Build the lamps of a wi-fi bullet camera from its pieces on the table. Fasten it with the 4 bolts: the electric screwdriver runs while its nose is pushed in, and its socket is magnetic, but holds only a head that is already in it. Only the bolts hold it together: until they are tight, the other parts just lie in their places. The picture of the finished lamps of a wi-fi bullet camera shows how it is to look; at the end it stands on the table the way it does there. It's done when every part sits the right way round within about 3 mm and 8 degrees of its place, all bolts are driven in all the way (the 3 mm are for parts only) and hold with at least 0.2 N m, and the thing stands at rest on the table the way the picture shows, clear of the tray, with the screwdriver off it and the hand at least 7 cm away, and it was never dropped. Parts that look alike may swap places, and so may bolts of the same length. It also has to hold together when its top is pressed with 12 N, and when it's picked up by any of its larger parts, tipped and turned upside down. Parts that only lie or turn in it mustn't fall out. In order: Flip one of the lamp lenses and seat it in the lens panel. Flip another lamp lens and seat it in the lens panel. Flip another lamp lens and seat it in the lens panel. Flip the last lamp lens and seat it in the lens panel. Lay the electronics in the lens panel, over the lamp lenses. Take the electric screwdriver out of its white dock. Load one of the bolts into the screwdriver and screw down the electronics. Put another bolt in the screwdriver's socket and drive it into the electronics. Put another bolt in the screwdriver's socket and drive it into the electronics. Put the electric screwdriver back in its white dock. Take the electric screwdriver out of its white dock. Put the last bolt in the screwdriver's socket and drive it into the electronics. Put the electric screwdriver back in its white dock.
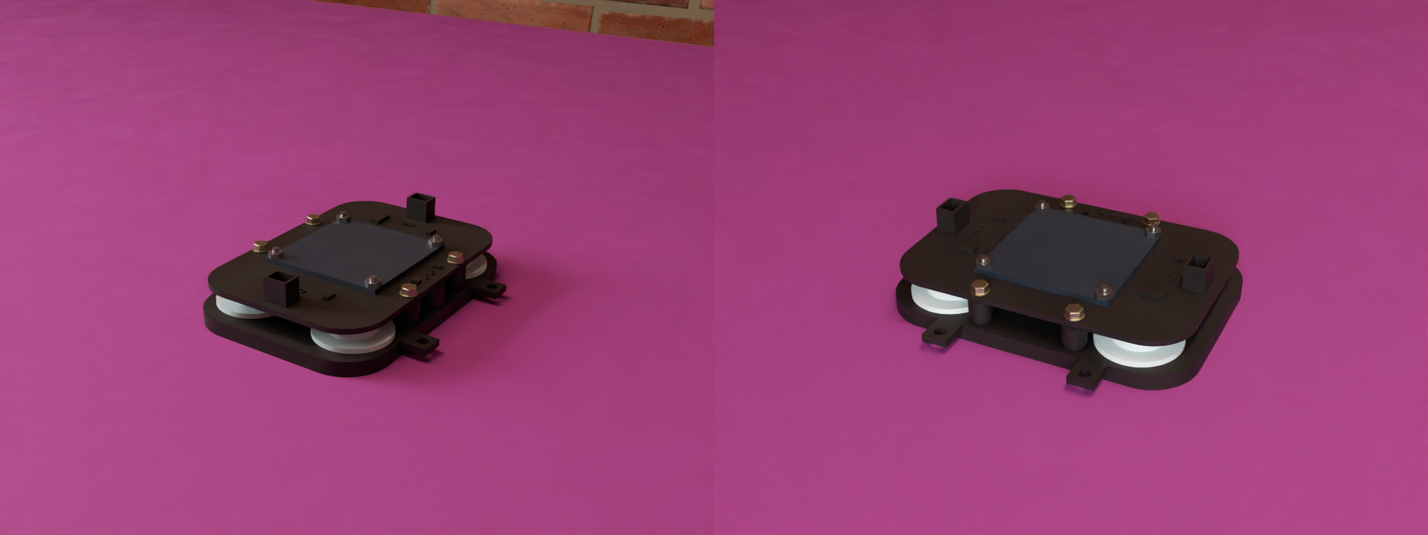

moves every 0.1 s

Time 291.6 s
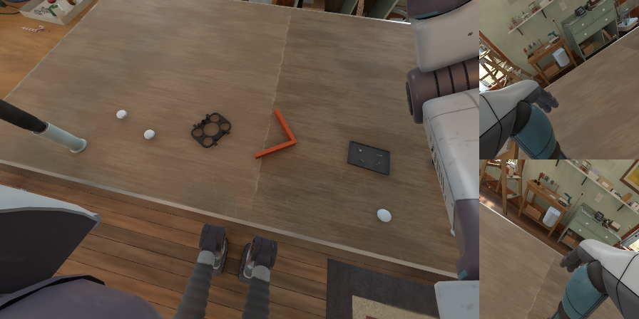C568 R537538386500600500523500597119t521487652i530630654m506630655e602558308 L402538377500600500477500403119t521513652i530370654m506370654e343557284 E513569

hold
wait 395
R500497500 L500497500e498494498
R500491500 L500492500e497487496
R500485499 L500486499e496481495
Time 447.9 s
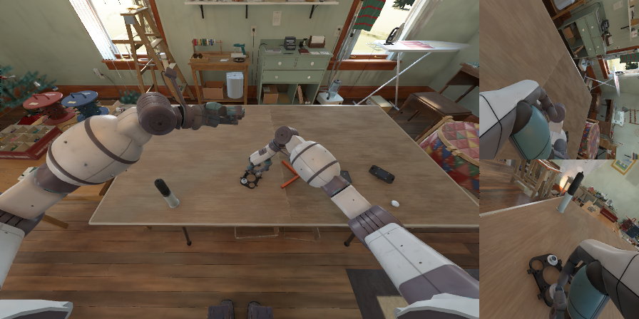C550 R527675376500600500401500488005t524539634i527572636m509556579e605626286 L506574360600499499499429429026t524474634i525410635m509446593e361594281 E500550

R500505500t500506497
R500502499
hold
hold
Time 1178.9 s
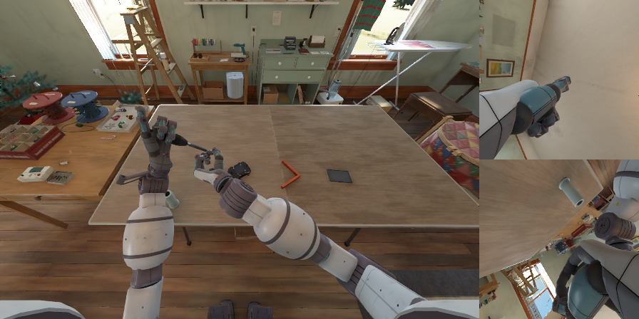C550 R473612356491485598411545499000t525551633i528565635m509555583e594646258 L456568333564429471504541409000t587384598i531445600m507452589e436659221 E500550

R506508503t500504498i500498499 Lm501499494
R503505502i500497499m500500498
R498497499m500500497
Rm500501497
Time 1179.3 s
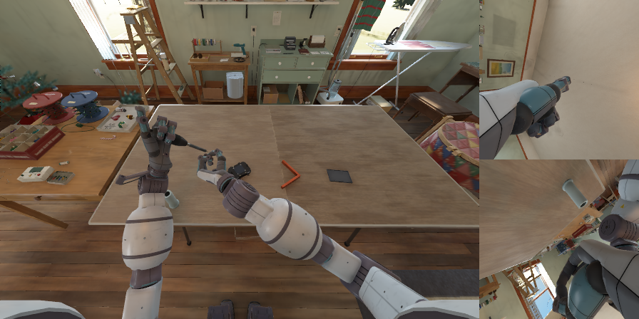C550 R475614357491485598411545499000t524551633i528565635m509555582e595646258 L456568333564429471504541409000t587384598i531445600m507452589e435659221 E500550

Rt501505498m500501498 Lm500499494
Ri501497498
Rm500500499
Rt500504498i500497499
Ri500496499
hold
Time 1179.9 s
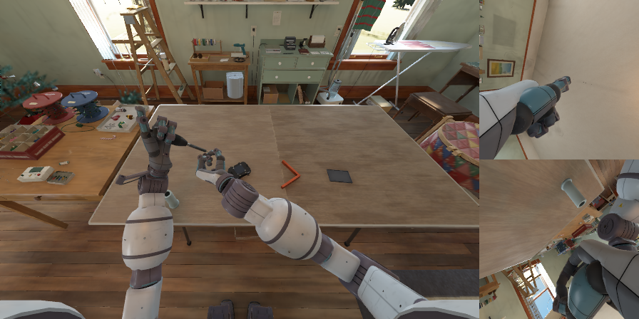C550 R474613356491485598411545499000t524551634i528565635m509556579e595646258 L456568333564429471504541409000t587384598i531446599m507452589e435659221 E500550

Ri500497499m500500501
Rt500503498i500498499m500499504
Rm500499506
Rm500499505
Rm499500504
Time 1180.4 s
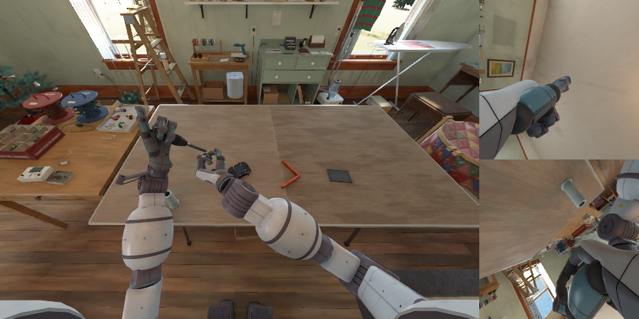C550 R474613356491485598411545499000t524551634i528565635m509555584e595646258 L456568333564429471504541409000t587384598i531446599m507452589e435659221 E500550

hold
Rm500500501
hold
Rm500500499
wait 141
Rt501506497i501495498
R500501499499500501500t501509495i501492496m500500499
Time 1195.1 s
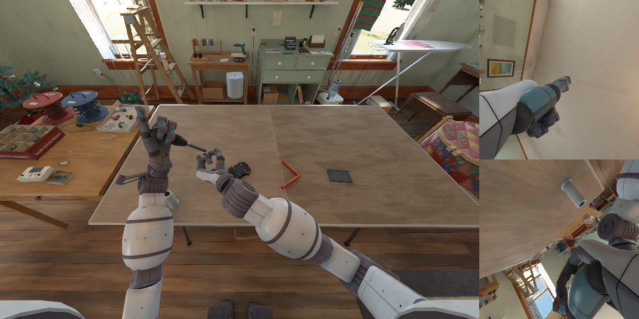C550 R474613356491485598411545499000t524551634i528564635m509555585e595646258 L456568333564429471504541409000t587384598i531446599m507452589e435659221 E500550

R501501498497501502500t501505499i501496500m501500500
R503501497494501504500t499489510i498509508m500500503
R504501497490501506500t498469517i494533517m500498505
R506502496486501508500t498464515i494538515m499500507
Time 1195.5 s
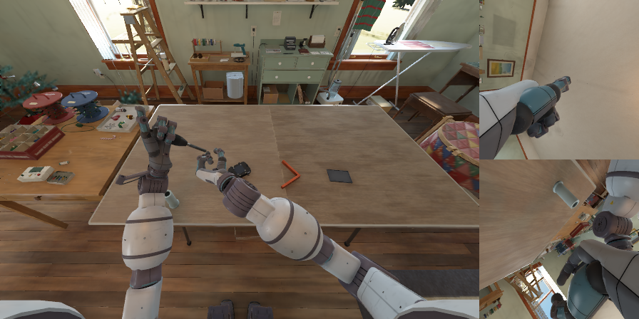C550 R475614355493496600408538495018t523532648i524586650m509553589e595646257 L456568333564429471504541409000t587384598i531446599m507452589e435659221 E500550

R507501496485502509500t498473507
R507501495484502509500t499488502
R507502495484502510500
R507502495484502510500
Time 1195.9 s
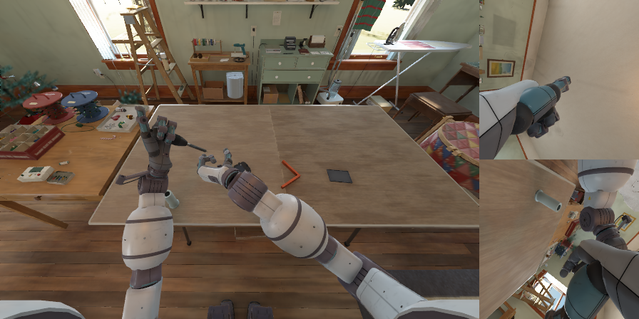C550 R478616353494518598403523490046t521513652i522603653m508554593e595646257 L456568333564429471504541409000t587384598i531446599m507452589e435659221 E500550

R508502496484502510500t499499500
R507501496484502510500t500499500
R507502496483502509500
R507502496483502509500e496502498
